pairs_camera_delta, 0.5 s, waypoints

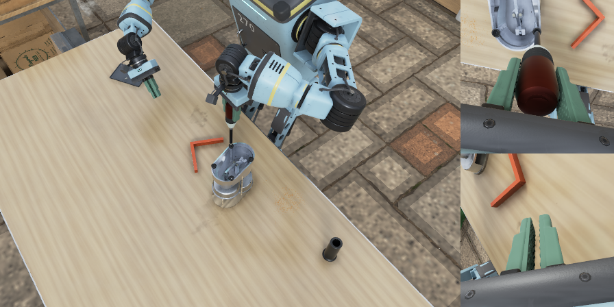R -285 -228 1577, 44 87 22, -85 31 43, 7. L 3 -124 1241, -1 56 83, -59 -67 44, 37. Base. Camera 1327, 0 -56 -83

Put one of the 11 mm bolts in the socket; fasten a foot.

R: position x=-57 y=-60 z=+97 rotation rx=+29.6 ry=+18.4 rz=+21.1 grip=+1 | L: position x=+0 y=+1 z=+1 rotation rx=+0.0 ry=+0.1 rz=+0.0 grip=-10 | base forward=+0 left=+0 turn_left=+0.0
